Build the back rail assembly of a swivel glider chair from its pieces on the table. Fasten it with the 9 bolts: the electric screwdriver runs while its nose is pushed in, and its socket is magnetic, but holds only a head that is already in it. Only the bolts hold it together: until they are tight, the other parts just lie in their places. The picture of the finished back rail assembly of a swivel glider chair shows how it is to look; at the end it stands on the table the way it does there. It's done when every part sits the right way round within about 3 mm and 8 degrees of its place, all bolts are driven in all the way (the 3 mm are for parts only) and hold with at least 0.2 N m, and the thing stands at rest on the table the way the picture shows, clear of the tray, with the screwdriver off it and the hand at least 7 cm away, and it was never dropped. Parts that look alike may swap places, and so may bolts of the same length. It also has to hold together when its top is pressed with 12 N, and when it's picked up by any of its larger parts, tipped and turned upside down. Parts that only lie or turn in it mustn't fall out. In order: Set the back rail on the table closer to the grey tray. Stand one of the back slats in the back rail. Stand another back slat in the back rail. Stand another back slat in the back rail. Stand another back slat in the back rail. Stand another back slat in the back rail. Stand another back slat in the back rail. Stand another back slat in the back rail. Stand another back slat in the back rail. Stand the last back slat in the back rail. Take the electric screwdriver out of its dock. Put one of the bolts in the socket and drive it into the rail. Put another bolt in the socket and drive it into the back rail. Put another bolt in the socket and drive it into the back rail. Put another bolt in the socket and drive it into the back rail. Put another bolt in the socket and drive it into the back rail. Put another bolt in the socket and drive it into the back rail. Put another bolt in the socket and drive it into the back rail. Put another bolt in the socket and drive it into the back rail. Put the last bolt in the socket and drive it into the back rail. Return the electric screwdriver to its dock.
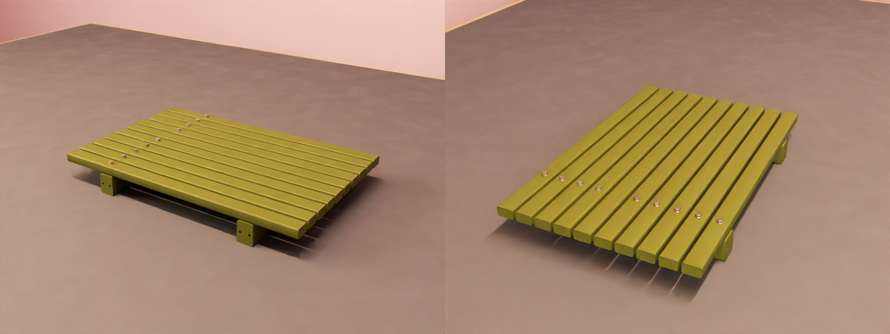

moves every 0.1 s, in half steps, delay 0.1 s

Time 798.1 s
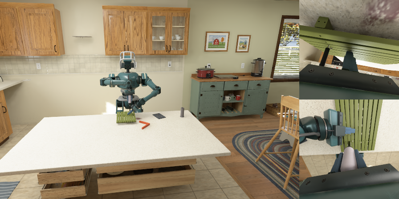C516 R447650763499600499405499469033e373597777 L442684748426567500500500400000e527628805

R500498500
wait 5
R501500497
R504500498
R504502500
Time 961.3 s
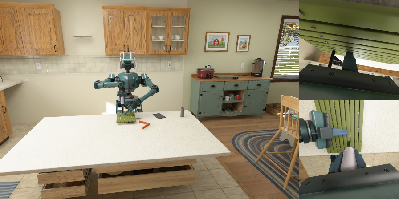C516 R426653760500600500405500469033e354606780 L431684747426567500500500400000e519623800

hold
hold
hold
hold
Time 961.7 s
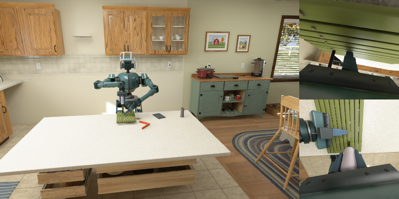C516 R426653760500600500405500469033e354606780 L431684747426567500500500400000e519623800

hold
hold
hold
Re506542499
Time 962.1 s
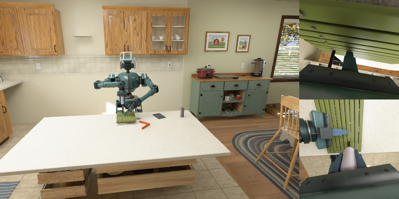C516 R426652760500600500405500469033e354606780 L431683747426567500500500400000e519623800

Le498498501
Re502522499
Le496494500
Re500510500
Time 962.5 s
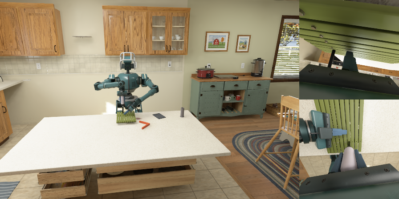C516 R426652760500600500405500469033e354610780 L431684747426567500500500400000e520623800

hold
hold
hold
R502506499
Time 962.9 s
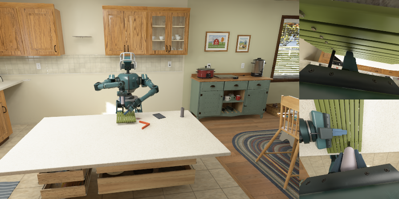C516 R426652760500600500405500469033e354611780 L431684747426567500500500400000e520623800

R502500499 L501500497
R503494501 L501502497
R503488501 L501502497
R501486502
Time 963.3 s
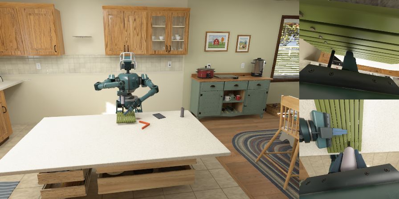C516 R426652760499600500405499469033e355610779 L431684747426567500500500400000e520623800

R501478502
R500480500 L501496502
R500490500 L500482500
L510468498499500498514
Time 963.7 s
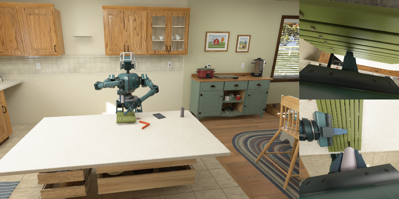C516 R426648760500600500405500469033e355609779 L431682747426567500500500400000e520622800

L535460499500500491511
R503496501 L565466499500500485500
R505490502e504488498 L594484499500500480500
R515478504e512470497 L609502498500502476500
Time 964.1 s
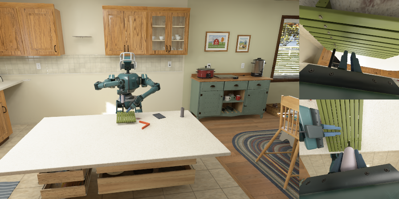C516 R427648760500600500405500469033e355608779 L444676746433574500500500400011e527614802

R531462510 L615506496499502474500e539472522
R547448511e542450496 L614508494499502474500
R559434515e555432499 L614506494499502474500e534482522
R566422514 L612500495499502474500
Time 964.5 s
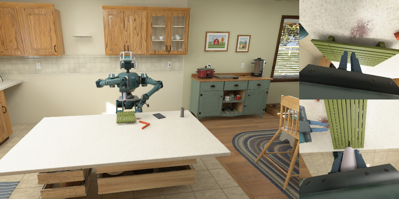C516 R436638762500600500405500469033e364598778 L468678745448585500499499400011e535609807

R565422517e565430508 L611500498499502474500
R559432515 L611508498500502476500
R548442513e548450513 L614508499499502474500
R536456512e537456514 L615506500499502474500
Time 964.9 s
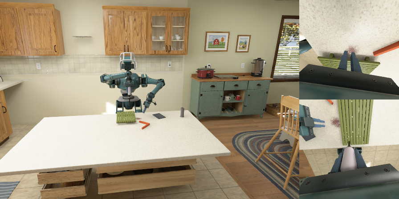C516 R448623765500600500405500469033e376586780 L492678745464593500497499400011e540605811

R523468507 L615504500499502474500
R513480505e513476509 L616504500501502473500
R505490502 L617504497501502473500
L617502497500502476500e509490509
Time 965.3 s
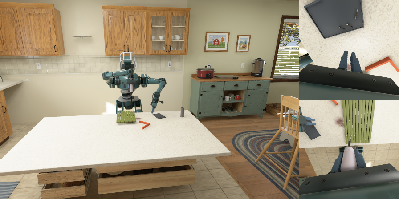C516 R452619767500600500405500469033e380580782 L517679745482598501495500400011e543603814

L614504499500502476500
L601510500500502476500
L578524502500502480500
L548530500499502489500
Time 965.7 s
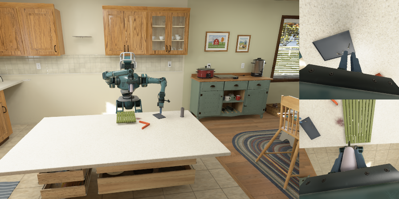C516 R452619767500600500405500469033e380580782 L539682745499600501494501400011e545603815

L520530500
L502522499499500498500
hold
hold
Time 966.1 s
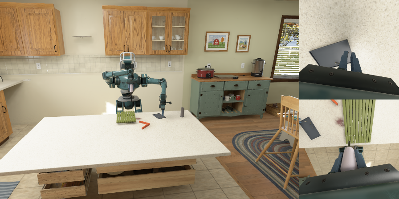C516 R452619767500600500405500469033e379580782 L540686744500600500494500400011e544605815

hold
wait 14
L498502501500500500489
L487508500500502500500
L475514498500504500500
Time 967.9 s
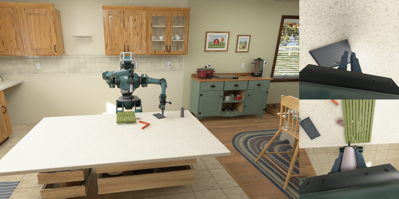C516 R452619767500600500405500469033e379580782 L540686745500600500494500400002e544605814

L469516499500504500500
L474516501500504500500
L483514501
L494514501
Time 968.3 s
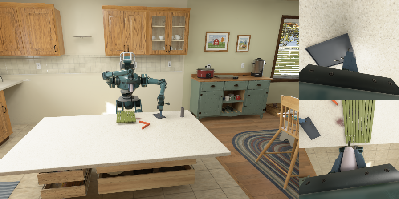C516 R452619767500600500405500469033e379580782 L534690744500600500491500400000e543606813

L498512501
L499510503
L495506504
L493504508
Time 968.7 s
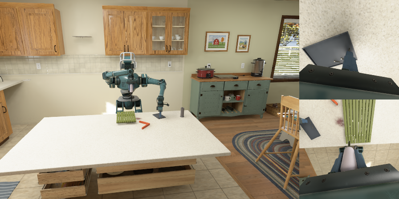C516 R452619767500600500405500469033e379580782 L533692745500600500491500400000e543607813

L490502511
L489502514
L488502512
L490498511
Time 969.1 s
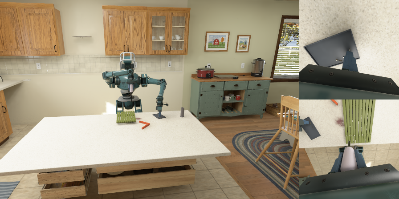C516 R452619767500600500405500469033e379580782 L531692747500600500491500400000e544606814

L494492507
L503482501500500500514
L518476496500500500511e501486502
L530476493
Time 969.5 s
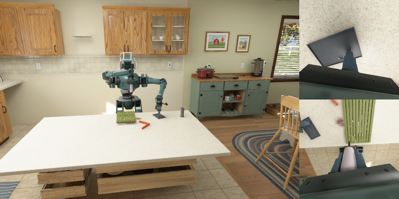C516 R452619767500600500405500469033e380580782 L531690748500600500490500400006e545604815

L528482494
L522486494
hold
hold
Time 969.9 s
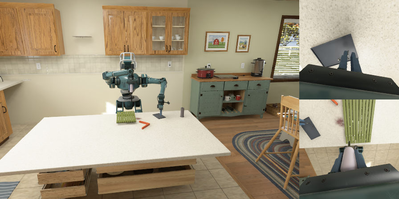C516 R452619767500600500405500469033e380580782 L536686747500600500491500400011e545603816

hold
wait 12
L500502500
L494512501500492500500
L488524503500486500500
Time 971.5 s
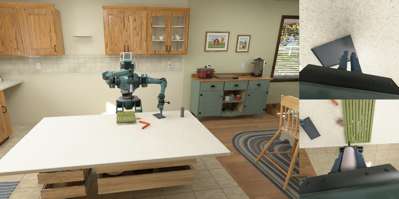C516 R452619767500600500405500469033e380580782 L536687747500600500493500400011e545604816

L489530505502486499500
L492528506500490500500
L495522504500494500500e503518501
L501514502
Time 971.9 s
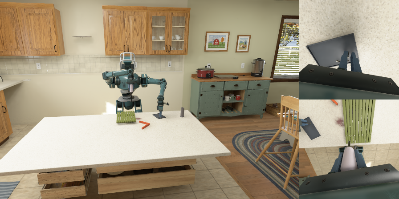C516 R452619767500600500405500469033e380580782 L534693748500600501500501400011e544607815

hold
hold
L500500500500500500489
hold
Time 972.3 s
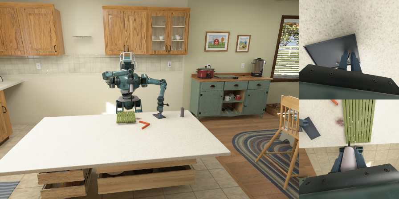C516 R452619767500600500405500469033e380580782 L534694748500600501501501400009e544608815

L498500501
hold
hold
hold
hold
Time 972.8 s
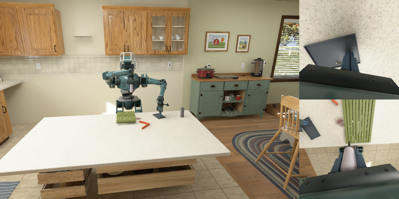C516 R452619767500600500405500469033e380580782 L534694748500600501501501400002e544608815

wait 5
L500494500
L498482501
L492470502497498503500
L475460507494496511500
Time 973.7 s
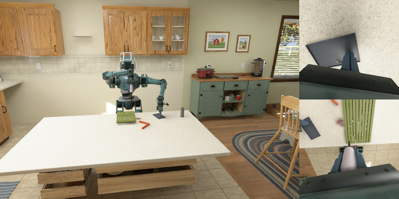C516 R452619766500600500405500469033e380580782 L533690748499600500501500400002e545606816

L449462514491494524500
L418470522485490540500
L395476526481486550500
L387472527482484557500
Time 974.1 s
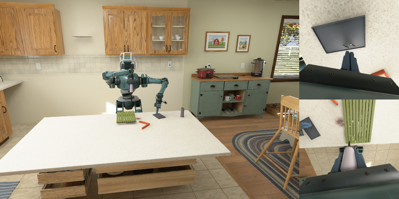C516 R452619767500600500405500469033e380580782 L517683752475596489509491401002e553605825

L387468527485486558500
L387468527485486559500
L387468527485486559500
L386464526487488559500
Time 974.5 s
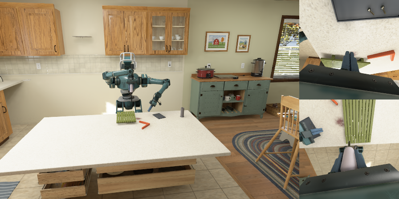C516 R452619767500600500405500469033e380580782 L494677758440576475524487404002e559611835

L388460525488490560500e509542524
L392462529488492560500
L396464532490492560500
L400466532492494559500
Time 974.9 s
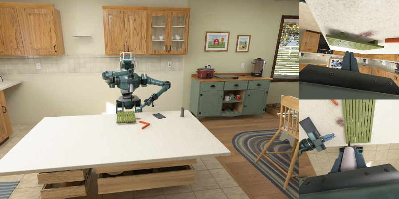C516 R452619767500600500405500469033e379580782 L471668764416542465535493407002e560622839

L408468525492494554500
L421476514492496541500
L438484504495498527500
L456494496498498514500
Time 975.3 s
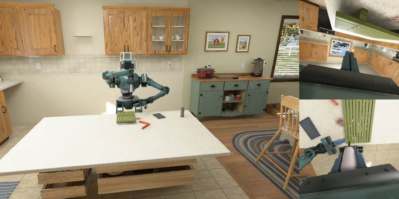C516 R452619767500600500405500469033e379580782 L453663767409513462539500408002e555640841

L473502495
L488504497500500500500
hold
L500500500
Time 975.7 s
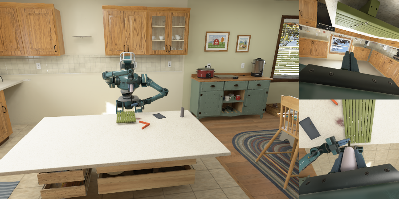C516 R452619767500600500405500469033e379580782 L450663766409512461539500408002e553642839

hold
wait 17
R500502500
R497510499
R496520500
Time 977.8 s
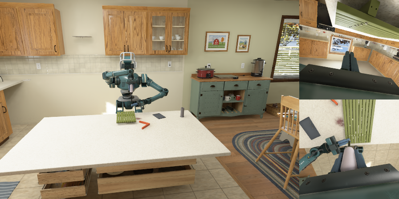C516 R452620766500600500405500469033e379580782 L450663766409512461539500408002e553642839

R494524501
R496522500
R498518501
R498516501
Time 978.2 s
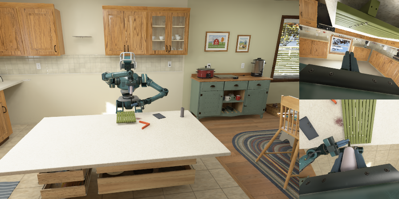C516 R451625766500600500405500469033e378583781 L450663766409512461539500408002e553642839

R497514499
R499512498
R500514500 L500494500
R498514501
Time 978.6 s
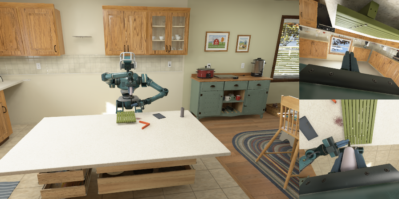C516 R451627766500600500405500469033e377584781 L450664766409513461539500408002e553642839

hold
hold
hold
R500506500
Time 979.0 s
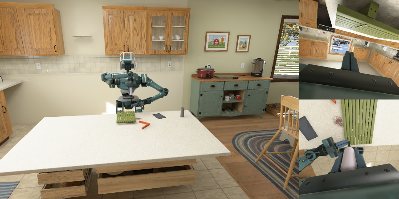C516 R450627766501600500405501469033e377584780 L450664766409513461539500408002e553642839

R500500500
R501494502
R499492503
R499494503
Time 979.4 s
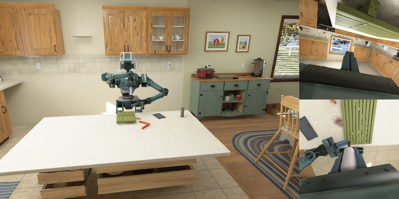C516 R450626766500600499405500469033e377584781 L450663766409512461539500408002e553642839

R498496501
hold
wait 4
L500502500500500500514
L500502500500500500511
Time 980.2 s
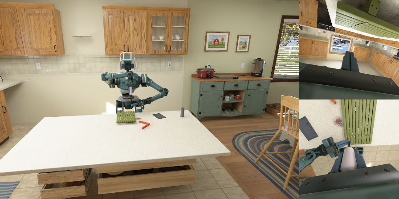C516 R450626766500600499405500469033e377584781 L450663766408512461539500408002e553642839

hold
hold
L501500502
L511500504
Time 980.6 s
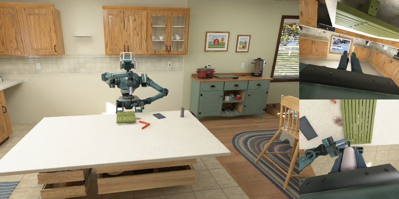C516 R450626766500600500405500469033e377583781 L450663766408512461539500408013e553642839

L521500508
R500498500 L537498499502502495500
L548496485503504488487
R497496497 L535504462504510476500
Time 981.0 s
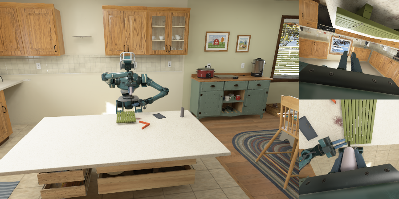C516 R450626766500600500405500469033e377583781 L457663765409516463538499407012e556638841

R491492495 L512518444506518464500
R477500493 L470528443508520459500e461430395
R458512490 L430536457507520462500
R441522485 L411540468507520466500
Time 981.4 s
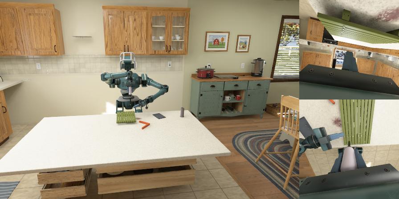C516 R445627765500600500405500469033e373584781 L452668755412541477524496403000e549625822

R429526480 L410540471507520468500
R426532479 L416536470508520470500
R425534479 L419532471507520473500
R433532482e441516511 L434530475507518477500
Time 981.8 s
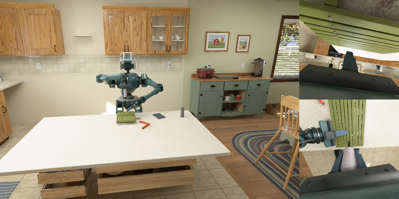C516 R430633761500600500405500469033e358590781 L434676748420560492508498400000e528620803

R445528486 L449526479505514482500e415490458
R465528492 L470526487504508489500
R480532496 L484526494500504496500
R493530499 L496526500
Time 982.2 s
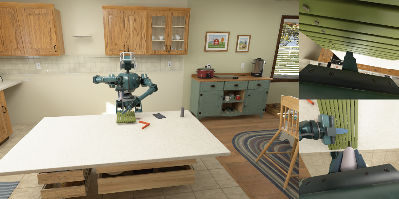C516 R422640758500600500405500469033e350592783 L427682746426567500500501400000e515620798

R498520501 L498516501500500500500
R501510502 L501508502
hold
hold
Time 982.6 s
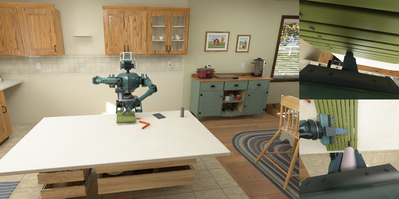C516 R421644759500600500405500469033e350594783 L426684746426567500500500400000e515621798

hold
hold
hold
hold
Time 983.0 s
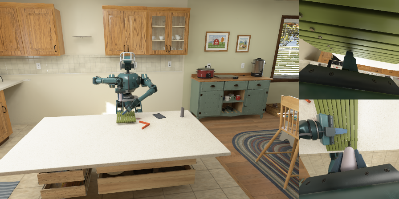C516 R421644759500600500405500469033e350594783 L426684746426567500500500400000e515621798

hold
hold
hold
hold
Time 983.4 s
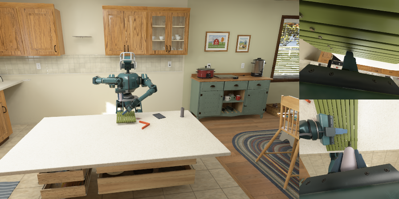C516 R421644759500600500405500469033e350594783 L426684746426567500500500400000e515621798

hold
hold
hold
hold
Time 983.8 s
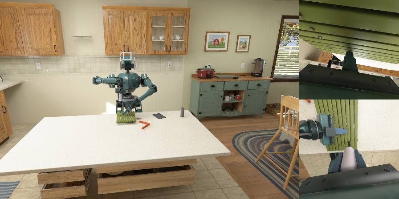C516 R421644759500600500405500469033e350594783 L426684746426567500500500400000e515621798

hold
hold
hold
hold
